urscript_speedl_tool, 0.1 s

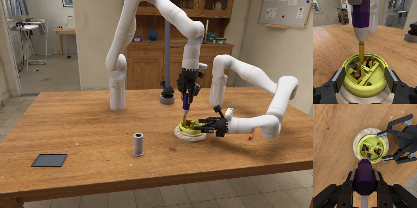R 163 382 994, 0 100 0, 66 0 -75, 32. L 230 509 967, -85 24 46, 48 0 88, 76. Camera 578, 2 39 92, 100 -4 0

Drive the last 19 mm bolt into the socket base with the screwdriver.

speedl(in_tool([0.001, -0.004, 0.010, 0.00, 0.00, 0.00]), a=5) # right
rq_move(189) # right
speedl(in_tool([0.000, 0.000, 0.000, 0.00, 0.00, 0.00]), a=5) # left
rq_move(28) # left
